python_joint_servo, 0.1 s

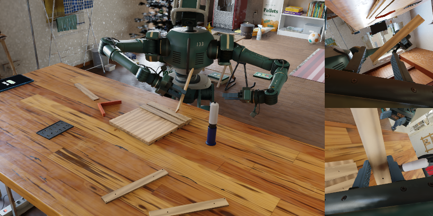R joints 105 42 -113 98 -16 37 39, 478 -14 923, -1 90 -44, 45 40 80, 35. L joints 75 62 -84 85 -14 80 -129, 441 203 910, -23 -96 -16, 80 -27 53, 54. Torso joints 250. Base. Camera 1942 39 1592, -89 -9 -45, -11 99 2
right.servo_j([1.835, 0.728, -1.965, 1.710, -0.275, 0.654, 0.680])
right.gripper.move(0.035)
left.servo_j([1.308, 1.090, -1.464, 1.475, -0.252, 1.399, -2.258])
left.gripper.move(0.054)
torso.move(0.250)
base.move(0.000, 0.000, 0.000)

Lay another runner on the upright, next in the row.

right.servo_j([1.928, 0.694, -2.044, 1.699, -0.436, 0.697, 0.631])
right.gripper.move(0.000)
left.servo_j([1.413, 1.214, -1.484, 1.593, -0.474, 1.417, -2.141])
base.move(0.000, 0.000, 0.001)
